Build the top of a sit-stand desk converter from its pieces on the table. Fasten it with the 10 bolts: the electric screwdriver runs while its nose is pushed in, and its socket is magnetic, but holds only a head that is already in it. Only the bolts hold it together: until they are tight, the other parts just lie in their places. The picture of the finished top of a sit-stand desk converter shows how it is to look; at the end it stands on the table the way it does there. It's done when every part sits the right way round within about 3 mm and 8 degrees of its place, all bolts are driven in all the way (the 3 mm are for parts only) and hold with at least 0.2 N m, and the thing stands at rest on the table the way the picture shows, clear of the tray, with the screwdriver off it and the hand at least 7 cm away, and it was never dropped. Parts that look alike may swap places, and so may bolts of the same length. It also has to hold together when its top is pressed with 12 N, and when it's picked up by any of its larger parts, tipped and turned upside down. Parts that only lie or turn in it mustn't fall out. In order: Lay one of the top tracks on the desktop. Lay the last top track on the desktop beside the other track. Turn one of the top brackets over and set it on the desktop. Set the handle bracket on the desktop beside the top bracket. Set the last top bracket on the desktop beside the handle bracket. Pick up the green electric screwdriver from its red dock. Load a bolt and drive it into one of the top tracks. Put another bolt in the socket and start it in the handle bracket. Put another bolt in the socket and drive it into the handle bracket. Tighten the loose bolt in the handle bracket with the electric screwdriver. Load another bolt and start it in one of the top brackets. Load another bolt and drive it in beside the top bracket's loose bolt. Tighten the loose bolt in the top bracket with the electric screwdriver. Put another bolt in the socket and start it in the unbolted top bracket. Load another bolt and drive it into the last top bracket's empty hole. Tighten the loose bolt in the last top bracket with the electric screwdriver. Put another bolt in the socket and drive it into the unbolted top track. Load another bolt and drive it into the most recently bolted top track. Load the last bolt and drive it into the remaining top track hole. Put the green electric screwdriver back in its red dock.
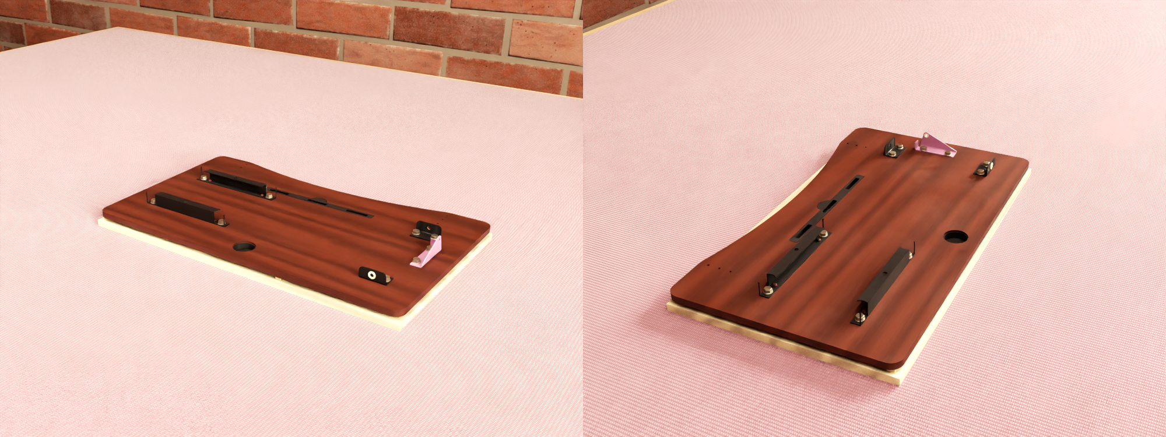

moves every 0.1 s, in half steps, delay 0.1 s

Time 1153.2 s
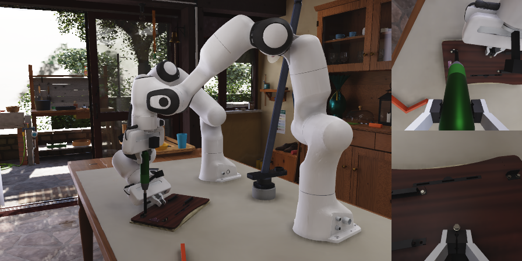C508 R466615567569554452443500418002e456492655 L453567543497600502545499589033e560465518

hold
hold
hold
hold
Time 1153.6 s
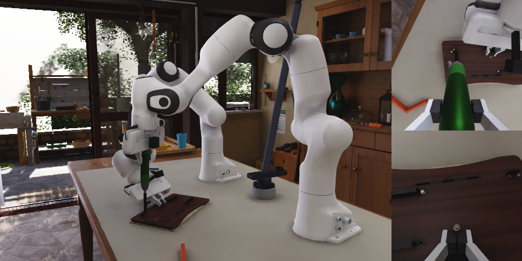C508 R466615567569554452443500418002e456492655 L453567543497600502545499589033e560465518

hold
hold
hold
hold
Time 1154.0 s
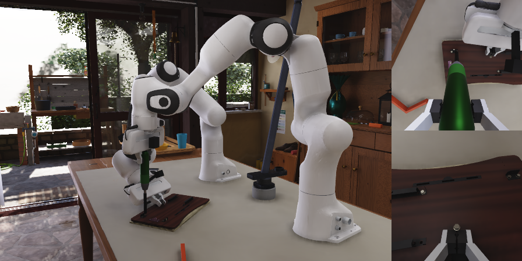C508 R466615567569554452443500418002e456492655 L453567543497600502545499589033e560465518

hold
hold
hold
hold
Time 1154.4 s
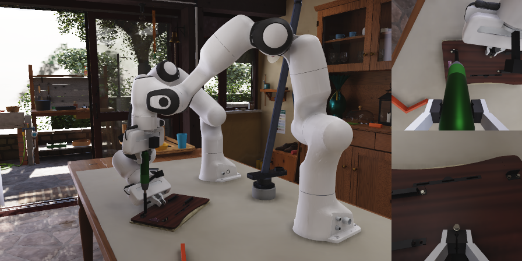C508 R466615567569554452443500418002e456492655 L453567543497600502545499589033e560465518

hold
hold
hold
hold
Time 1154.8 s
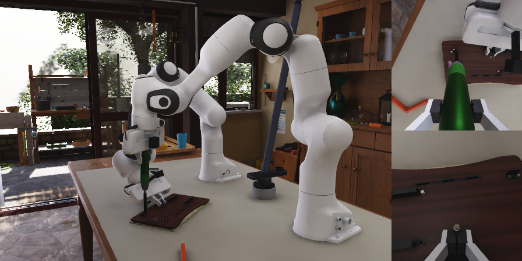C508 R466615567569554452443500418002e456492655 L453567543497600502545499589033e560465518

hold
hold
hold
hold
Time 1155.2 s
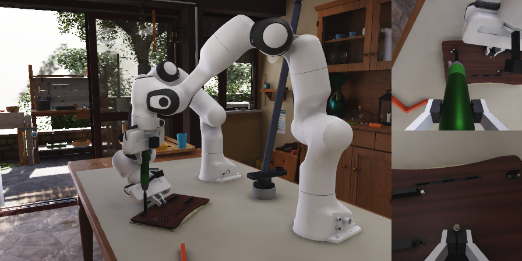C508 R466615567569554452443500418002e456492655 L453567543497600502545499589033e560465518

hold
hold
hold
hold
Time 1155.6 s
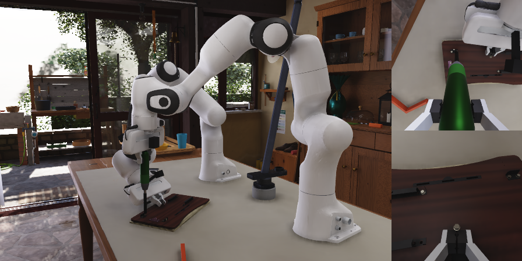C508 R466615567569554452443500418002e456492655 L453567543497600502545499589033e560465518

hold
hold
hold
hold
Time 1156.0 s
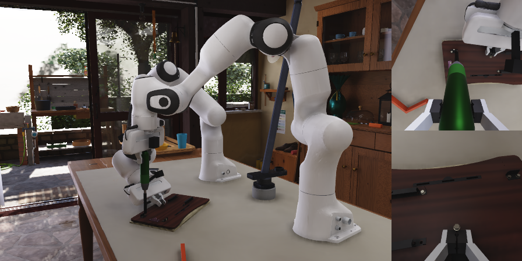C508 R466615567569554452443500418002e456492655 L453567543497600502545499589033e560465518

hold
hold
hold
hold
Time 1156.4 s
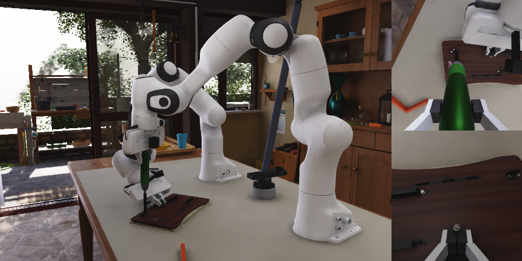C508 R466615567569554452443500418002e456492655 L453567543497600502545499589033e560465518

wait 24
L498498501
hold
L498498501
hold
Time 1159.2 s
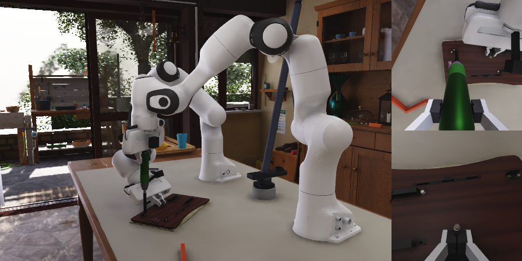C508 R466615567569554452443500418002e456492655 L453567543497600502545499589033e559465518

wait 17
L497498499502500499500
L497496499
hold
hold
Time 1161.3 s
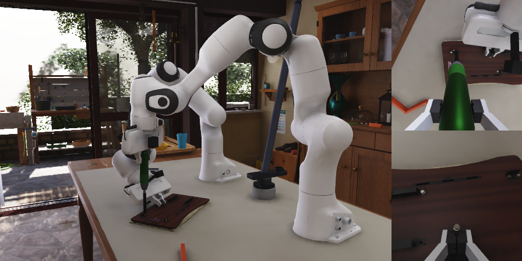C508 R466615567569554452443500418002e456492655 L452567543497600503545499589033e559465518

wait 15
L500498500499500498500
hold
L500498500499500498500
hold
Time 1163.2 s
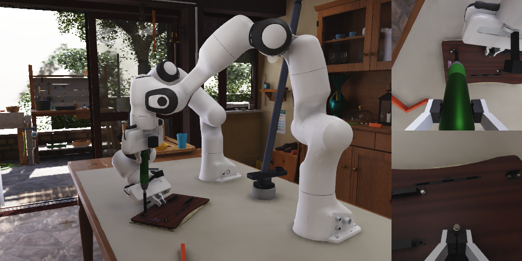C508 R466615567569554452443500418002e456492655 L453567543498600502545499589033e559465518

hold
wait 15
L498500501
L497500502
hold
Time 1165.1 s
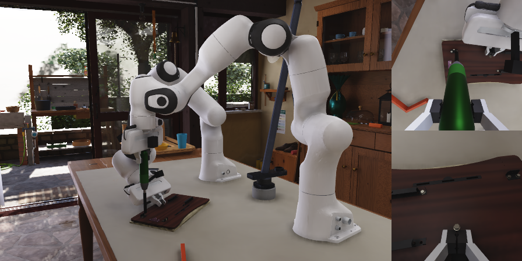C508 R466615567569554452443500418002e456492655 L452567543498600502545499589033e558466518

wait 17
L500500500
L500502500
L500506500
L500506500
